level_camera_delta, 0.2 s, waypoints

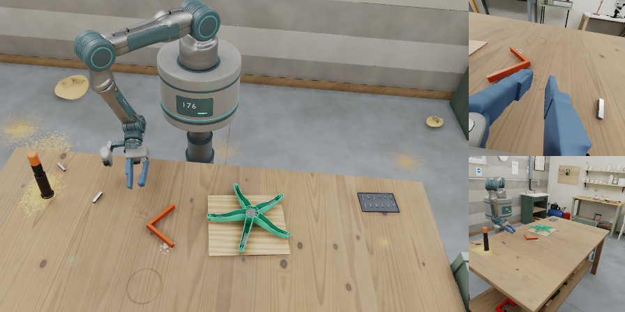R -317 1209 1055, 7 40 -91, -99 17 0, 26. Base. Camera 1283, 4 70 71, 100 -6 0

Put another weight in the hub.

R414504508494529518500
